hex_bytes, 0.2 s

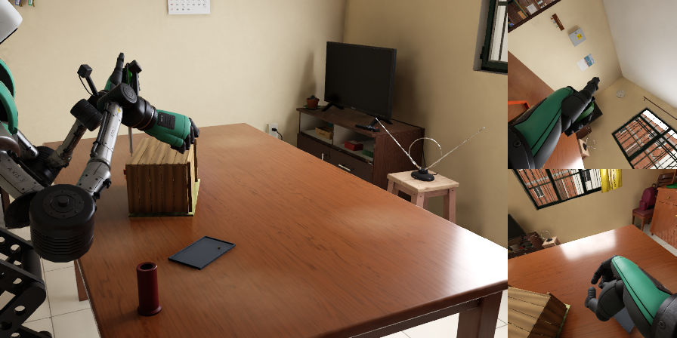R -178 307 1201, -3 65 76, 100 4 0, 0, tips 18 36 106, 18 58 108, 6 44 74, -10 40 66, -21 39 59. L -291 180 1413, 85 -22 48, 52 17 -84, 0, tips 66 -95 79, 21 -37 81, 6 -28 70, -11 -29 70, -29 -44 76. Base. Camera 582, 0 30 95, 100 0 0

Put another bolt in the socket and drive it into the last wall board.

82C7B57B98667377EDFFF80080080080080080080080080080080080080080080075A80C7C4800800800FFF800800800800800800800800800800800800800800800800800800
